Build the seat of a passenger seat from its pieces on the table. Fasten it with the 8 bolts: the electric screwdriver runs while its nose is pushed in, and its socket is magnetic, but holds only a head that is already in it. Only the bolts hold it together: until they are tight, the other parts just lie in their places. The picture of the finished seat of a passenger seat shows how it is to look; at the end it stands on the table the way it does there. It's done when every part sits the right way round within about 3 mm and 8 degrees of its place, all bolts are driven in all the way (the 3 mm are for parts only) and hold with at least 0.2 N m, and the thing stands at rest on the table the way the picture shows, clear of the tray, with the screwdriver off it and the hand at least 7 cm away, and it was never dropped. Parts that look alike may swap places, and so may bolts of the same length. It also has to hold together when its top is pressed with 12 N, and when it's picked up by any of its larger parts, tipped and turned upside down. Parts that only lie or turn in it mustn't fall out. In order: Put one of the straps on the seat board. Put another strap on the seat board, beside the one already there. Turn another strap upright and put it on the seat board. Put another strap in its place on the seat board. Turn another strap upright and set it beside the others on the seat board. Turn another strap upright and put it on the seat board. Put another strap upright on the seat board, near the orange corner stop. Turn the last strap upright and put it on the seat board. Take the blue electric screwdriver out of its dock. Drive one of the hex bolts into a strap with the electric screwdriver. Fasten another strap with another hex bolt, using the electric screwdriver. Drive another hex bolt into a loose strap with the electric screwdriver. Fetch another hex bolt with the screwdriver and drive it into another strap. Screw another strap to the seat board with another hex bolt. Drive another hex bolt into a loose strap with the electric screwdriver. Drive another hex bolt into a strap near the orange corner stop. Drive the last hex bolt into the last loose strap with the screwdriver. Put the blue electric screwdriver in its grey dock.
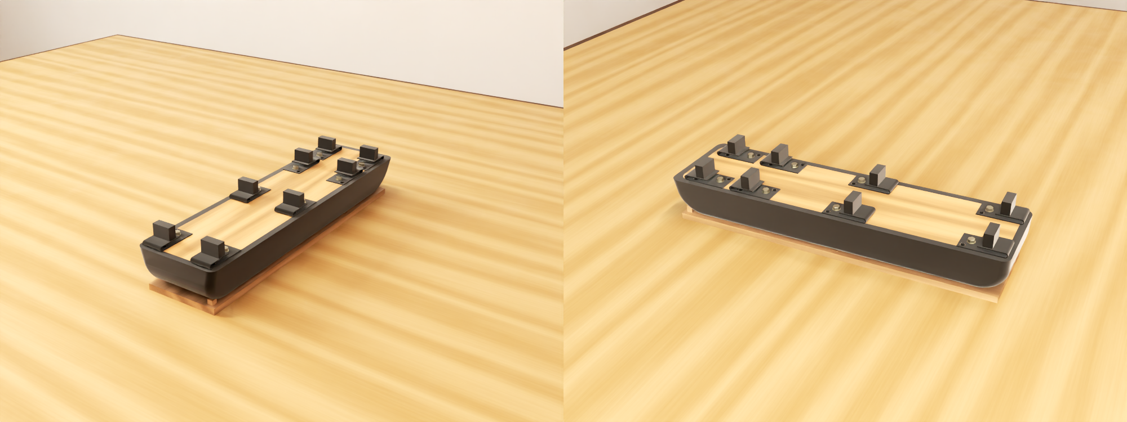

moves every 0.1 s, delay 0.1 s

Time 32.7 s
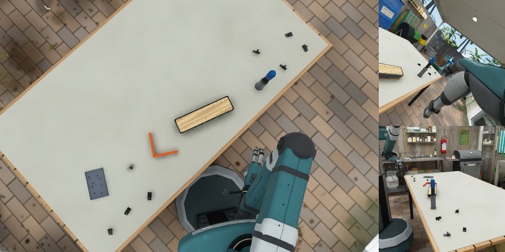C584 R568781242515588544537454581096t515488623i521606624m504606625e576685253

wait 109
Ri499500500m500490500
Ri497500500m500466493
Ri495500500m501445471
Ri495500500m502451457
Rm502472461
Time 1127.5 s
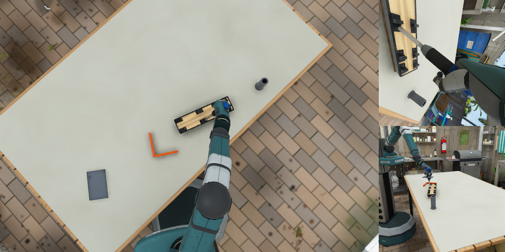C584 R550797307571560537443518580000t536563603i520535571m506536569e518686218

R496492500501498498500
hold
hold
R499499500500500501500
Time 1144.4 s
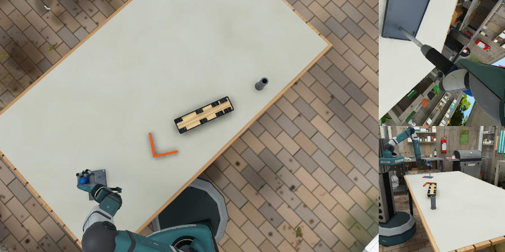C584 R382801235467526591411523461000t536563603i519535571m505536569e439690190

R503498486500498499500
R503500489500498500500
hold
hold
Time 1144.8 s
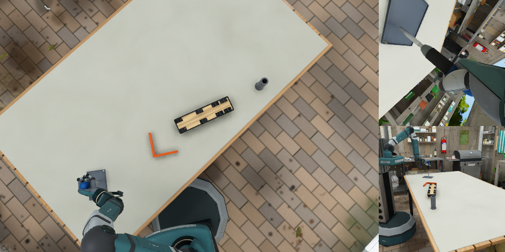C584 R383800230464526590412524458000t536563603i519535571m505536569e439689188

Ri502510487
hold
hold
hold
hold
hold
hold
hold
hold
hold
hold
hold
Ri501510487
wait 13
Ri502510487
hold
hold
Rm501509485
hold
hold
hold
hold
hold
hold
hold
R500499500i501510487
R502499505499501500500
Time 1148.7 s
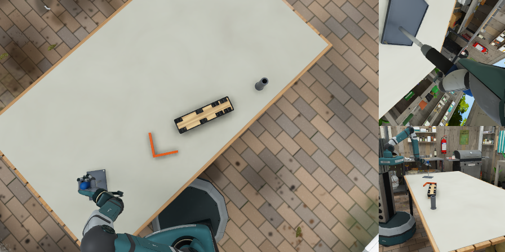C584 R383800230464526590412524458000t536563603i520535571m506536569e439689188

R504499512499503500500
R507498521499504499500
R510498527499506499500
R511499528499506499500m500509485
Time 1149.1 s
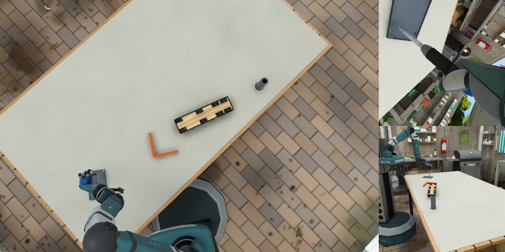C584 R385800237469526591410524463000t536563603i520535571m506536569e441689190

R509502524499505499500
R505504516
R503506507499502500500
R502504501
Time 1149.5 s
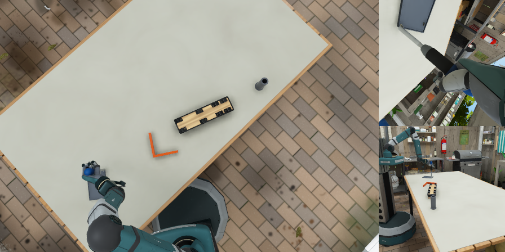C584 R388801246475527593408525468000t536563603i519535571m505536569e443690195

R500502498
R499501496500499500500
R499500495
R498500494499499500500
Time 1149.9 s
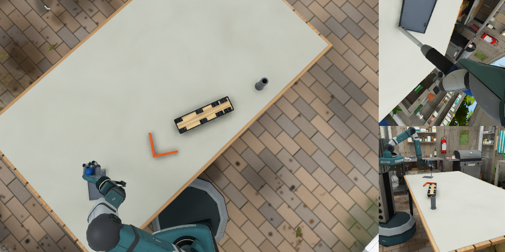C584 R388803245474526593408524468000t536563603i519535571m505536569e442691195

R497499493499499500500
R496499494
R496499495500498499500
R495499495
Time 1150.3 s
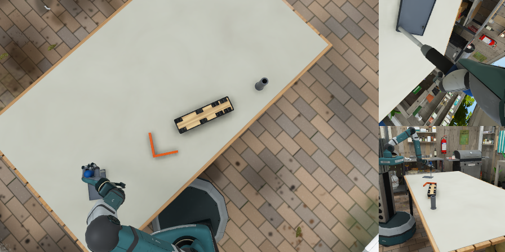C584 R387803243473527592409524466000t536563603i519535571m505536569e441691194

R495499496499499500500
R495500497
R496501498499499500500
R496501499
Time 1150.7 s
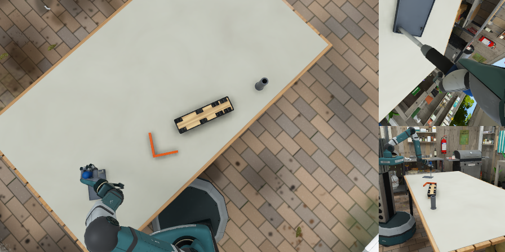C584 R385803242472527592410524465000t536563603i519535571m505536569e441691193

R497501499
R498499499
R499496499
R495492500
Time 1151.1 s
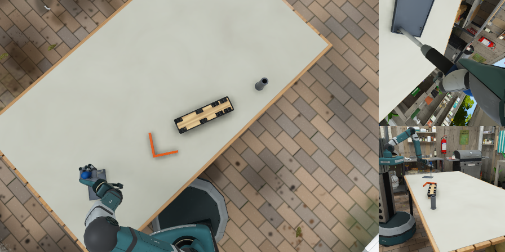C584 R384803241471527592410525464000t536563603i519535571m505536569e440692193

R491490500500499500500
R489492500
R490495501499499500500
R493497500i502510487
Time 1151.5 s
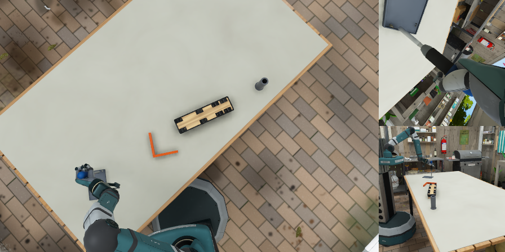C584 R380800242470527592410525463000t536563603i519535571m505536569e441690192

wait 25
Ri501510487
hold
hold
hold
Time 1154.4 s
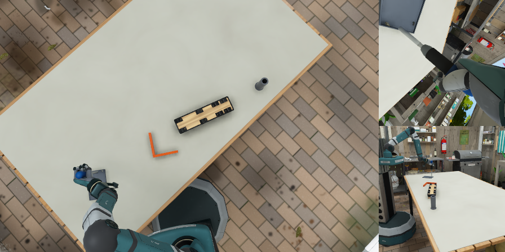C584 R379799242470527591410524463000t536563603i519535571m506536569e441690192

hold
Rm501509485
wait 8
R501500500
R505500502500501500500
R510500505500502500500
R514501507500503500500
R515503508500503500500
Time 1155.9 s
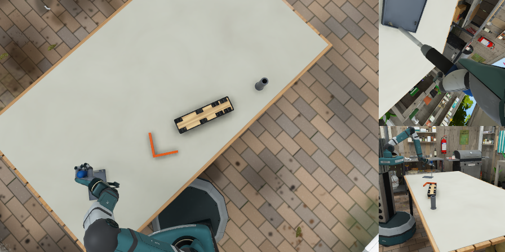C584 R381800243471526592410524464000t536563603i519535571m506536569e441690192

R511505505
R506506502499501500500
R503505500
R501502498
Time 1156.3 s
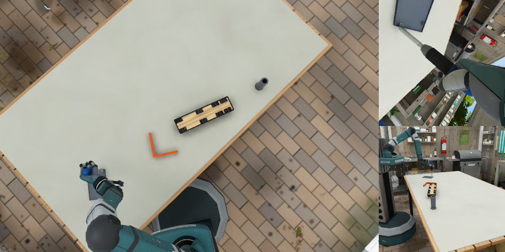C584 R385802245473526593409524467000t536563603i519535571m506536569e442691195

R500500496
R500499494500499500500m500509485
R499499493
R498499493499499500500
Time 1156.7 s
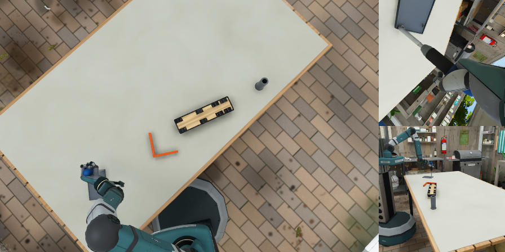C584 R386803244473526593409524467000t536563603i519535571m506536569e441692195

R497500494499499500500
R496501494
R496502495500499500500
R496501496500499500500
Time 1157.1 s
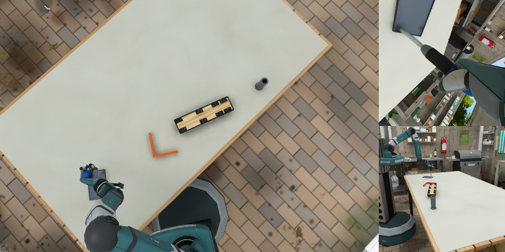C584 R384803242471526592409524465000t536563603i519535571m505536569e440692194

R495501497499499499500i502510487
R494501498
R494501498500499500500
R494501499
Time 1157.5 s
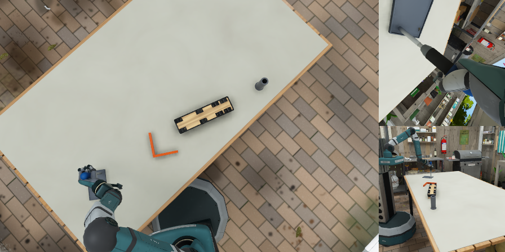C584 R382803240470527592410524463000t536563603i520535571m505536569e440692193

R495501500
R496501500
R498500500
R499499500
